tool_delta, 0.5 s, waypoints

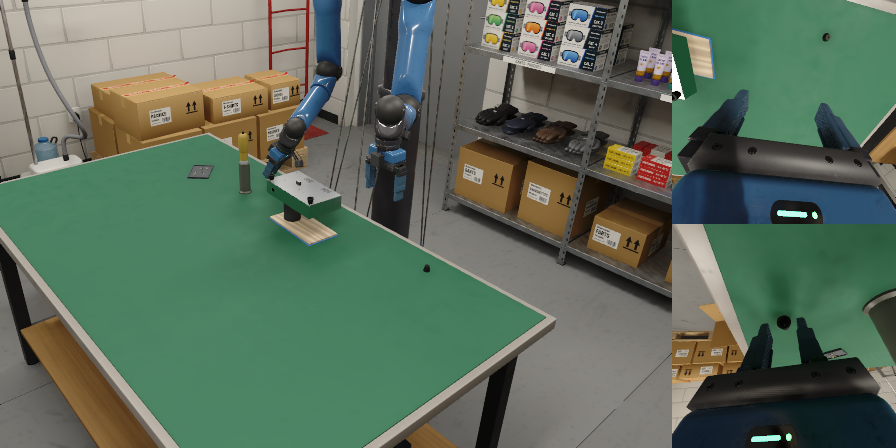R -213 935 2099, -43 87 26, -51 0 -86, 36. L 155 714 1507, 0 100 0, 67 0 -74, 94. Base. Camera 965, 2 48 88, 100 -3 0

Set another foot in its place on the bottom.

R501500511500500500464 L500500500500500500500 B500501500
